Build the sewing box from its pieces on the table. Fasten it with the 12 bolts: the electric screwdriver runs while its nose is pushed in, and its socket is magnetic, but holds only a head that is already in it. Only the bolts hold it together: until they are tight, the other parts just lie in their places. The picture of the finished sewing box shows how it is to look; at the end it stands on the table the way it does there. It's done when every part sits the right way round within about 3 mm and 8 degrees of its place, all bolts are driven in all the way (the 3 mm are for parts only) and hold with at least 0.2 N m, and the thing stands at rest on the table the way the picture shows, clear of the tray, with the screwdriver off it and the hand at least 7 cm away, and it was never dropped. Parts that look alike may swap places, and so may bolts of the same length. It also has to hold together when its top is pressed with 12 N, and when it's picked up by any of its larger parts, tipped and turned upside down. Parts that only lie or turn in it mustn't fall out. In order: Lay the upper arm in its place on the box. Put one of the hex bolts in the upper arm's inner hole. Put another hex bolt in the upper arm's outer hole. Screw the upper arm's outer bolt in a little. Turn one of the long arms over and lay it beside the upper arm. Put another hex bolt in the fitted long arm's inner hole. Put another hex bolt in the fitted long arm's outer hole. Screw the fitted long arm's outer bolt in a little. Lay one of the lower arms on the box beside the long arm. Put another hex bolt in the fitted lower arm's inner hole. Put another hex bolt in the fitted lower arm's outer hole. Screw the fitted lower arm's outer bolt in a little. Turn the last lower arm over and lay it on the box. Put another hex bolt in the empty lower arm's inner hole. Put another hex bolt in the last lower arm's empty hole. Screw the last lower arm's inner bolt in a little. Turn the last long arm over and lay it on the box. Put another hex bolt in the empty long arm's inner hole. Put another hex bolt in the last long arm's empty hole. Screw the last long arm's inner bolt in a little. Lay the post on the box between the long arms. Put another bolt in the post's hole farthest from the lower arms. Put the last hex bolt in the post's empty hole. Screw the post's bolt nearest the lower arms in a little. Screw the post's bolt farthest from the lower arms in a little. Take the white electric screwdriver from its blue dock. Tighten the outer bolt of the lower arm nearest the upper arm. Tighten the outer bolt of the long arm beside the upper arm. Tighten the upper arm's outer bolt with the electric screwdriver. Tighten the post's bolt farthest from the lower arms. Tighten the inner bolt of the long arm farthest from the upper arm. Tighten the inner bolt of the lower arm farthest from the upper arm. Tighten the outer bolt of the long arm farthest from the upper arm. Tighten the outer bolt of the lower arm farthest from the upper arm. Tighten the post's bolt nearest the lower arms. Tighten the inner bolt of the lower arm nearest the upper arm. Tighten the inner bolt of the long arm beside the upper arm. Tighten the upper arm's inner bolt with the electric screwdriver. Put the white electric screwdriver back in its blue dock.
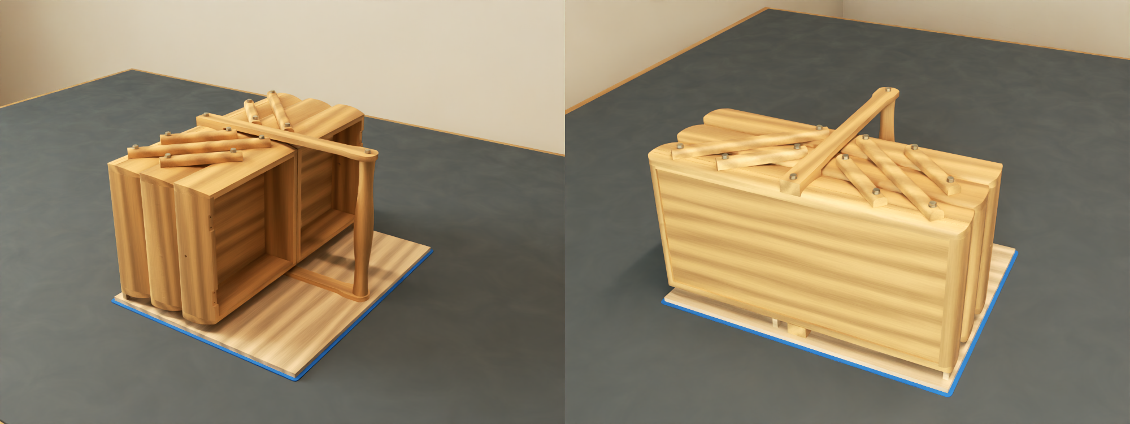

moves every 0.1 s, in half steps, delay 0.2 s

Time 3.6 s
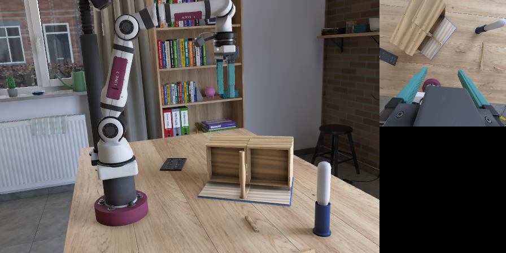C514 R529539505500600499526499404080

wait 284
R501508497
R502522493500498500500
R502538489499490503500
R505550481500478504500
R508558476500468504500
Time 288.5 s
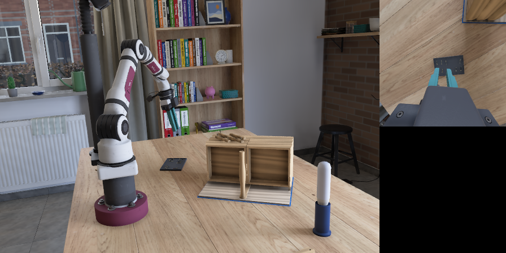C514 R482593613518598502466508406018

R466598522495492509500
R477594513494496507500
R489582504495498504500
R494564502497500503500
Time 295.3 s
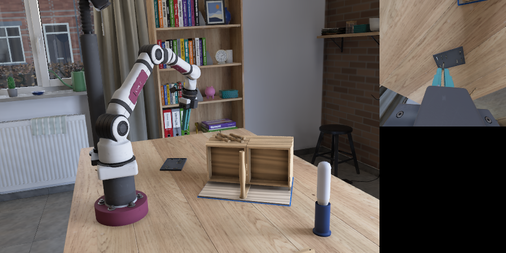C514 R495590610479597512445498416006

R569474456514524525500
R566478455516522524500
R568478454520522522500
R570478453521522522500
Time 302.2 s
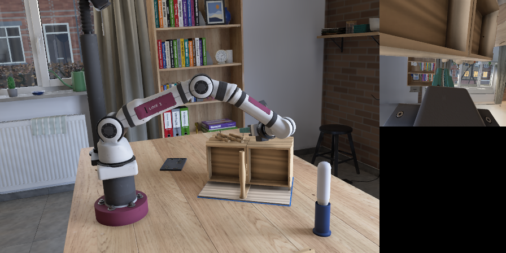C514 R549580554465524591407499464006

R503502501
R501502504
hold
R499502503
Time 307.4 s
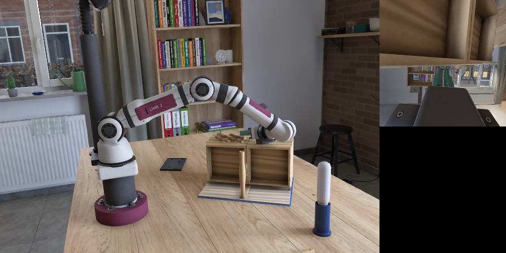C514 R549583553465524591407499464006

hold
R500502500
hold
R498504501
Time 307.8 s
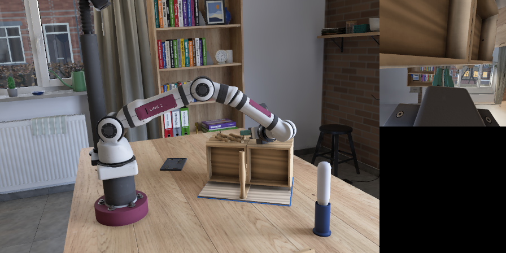C514 R549583554465524590407499464006

hold
hold
hold
hold
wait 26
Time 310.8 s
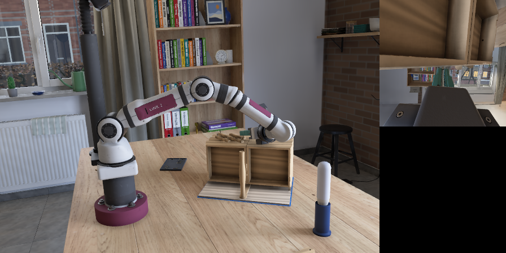C514 R549583554465524590407499464006

hold
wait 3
R500502500500500500514
R500502500500500500506
R500500500
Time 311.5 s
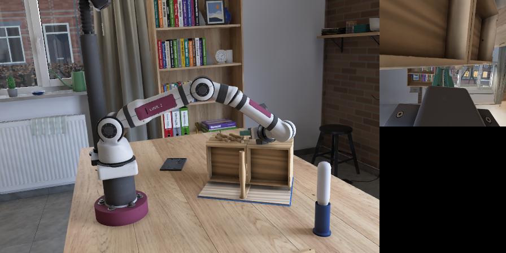C514 R549583554465524590407499464006

hold
hold
R500496500
R500492500
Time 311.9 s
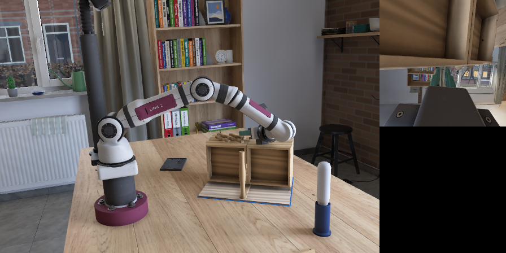C514 R549583554465524590407499464012

R498484501497498497500
R495476504494498496500
R490474513486494492500
R483480522478488487500
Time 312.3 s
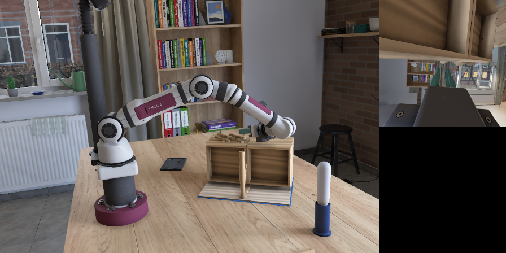C514 R549581554464525590407499463012

R475486529473484485500
R469488536471484486506
R464490540470482484500
R459494544472480483500
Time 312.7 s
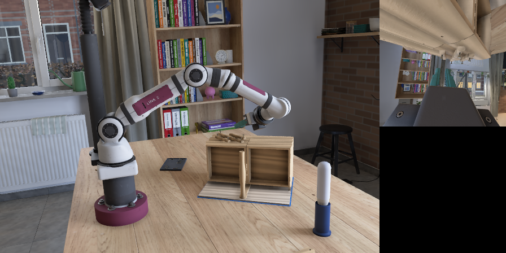C514 R545577559460543581411501455012

R457500549472480483500
R458502553474482482500
R456502552474480482500
R452502549476480482500
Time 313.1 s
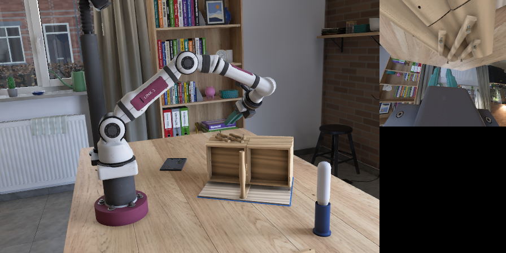C514 R536576569457564564418501443018

R448504548477480479500
R447508551479480478500
R447508551479478478500
R447508551480478478500
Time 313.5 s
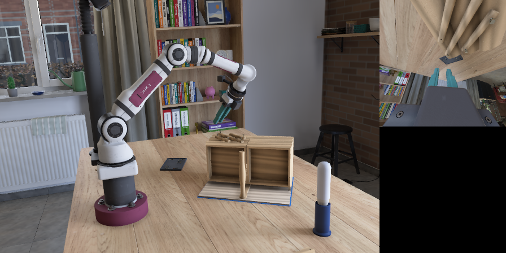C514 R526577580459580545427501431018

R445512552482478477500
R442516550484478476500
R442522550486478475500
R441528551486478475500
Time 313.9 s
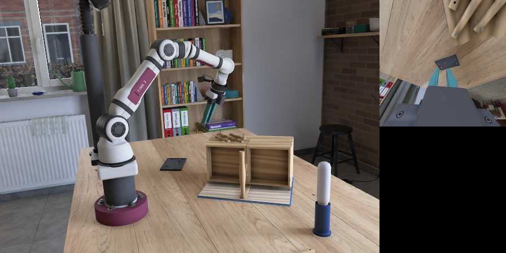C514 R514580591468591526440502420018

R437534553488476475500
R435538553491476476500
R435548553491476476500
R437558553492476475500
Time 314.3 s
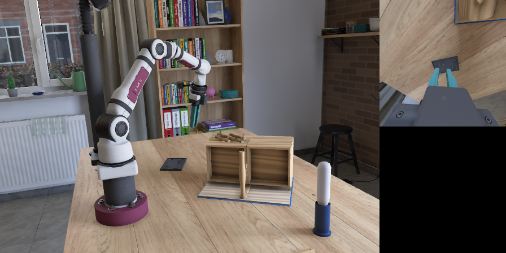C514 R501586602483598512455503411018

R441570547493476477500
R444576539494476479500
R457584532493480481500
R471588524493484483500
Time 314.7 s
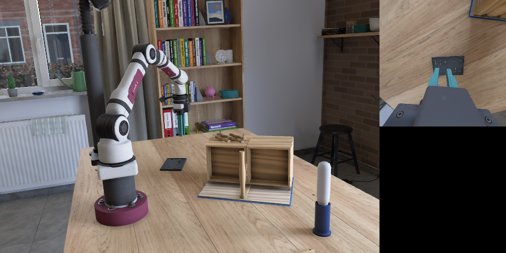C514 R488599612499600504472503404018

R485588517493488488500
R493580509494492491500
R499560503
R502542499499500498500
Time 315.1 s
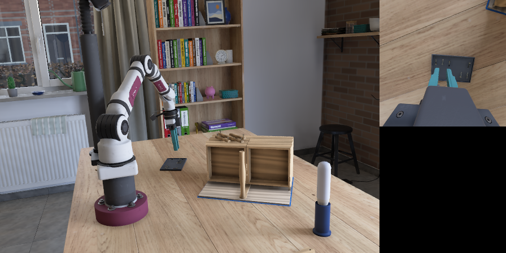C514 R482617617510599498483500401018

R504522499
R502508499500500500500
hold
hold
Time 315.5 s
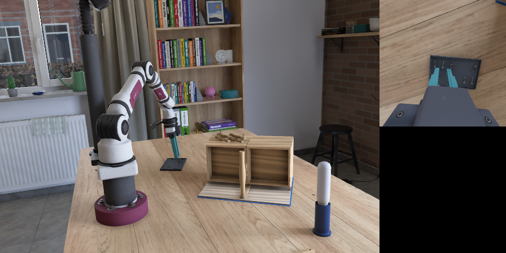C514 R483625617512599497484499401018

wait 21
R500500500500500500492
R500508500
R502520499500502500500
R502522499
R501518502500502500500
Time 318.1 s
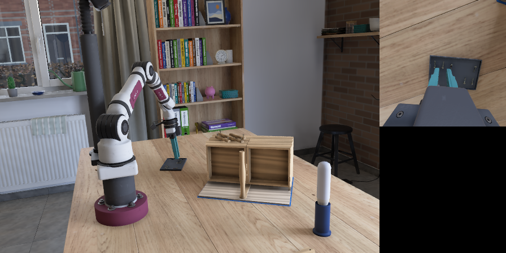C514 R483626617512599497484499401011

R499512503
R498510501
R500506500
hold
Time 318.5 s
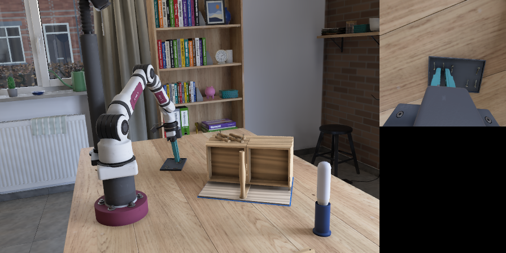C514 R483629617512599497483499402010

R500502500500500500490
hold
hold
hold
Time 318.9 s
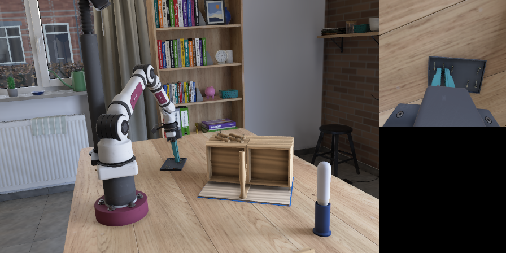C514 R483630617512599497483499402006

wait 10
R500492500
R499474498500496500500
R499456496497488497500
R500444494495476493500
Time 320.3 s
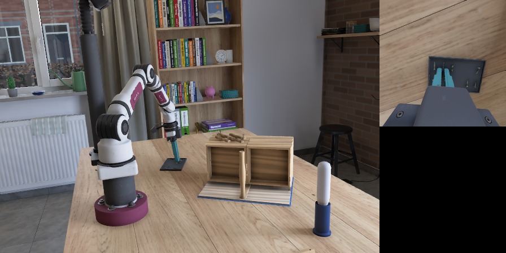C514 R483628617512599497483499401006

R503442492493470492500
R507444491491466493500
R510448487486466492500
R511452485486466491500
